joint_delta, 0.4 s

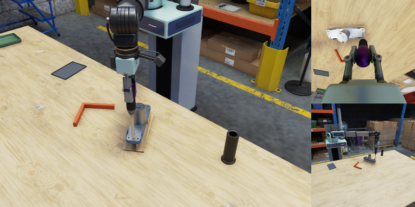R joints -40 96 172 172 1 -96 97, 656 524 232, -1 2 -100, 83 55 0, 34. Torso joints 640. Base. Camera 1174 1113 753, -59 -56 -58, -68 73 0

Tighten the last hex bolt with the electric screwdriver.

R500492500500500508500466 B500500500
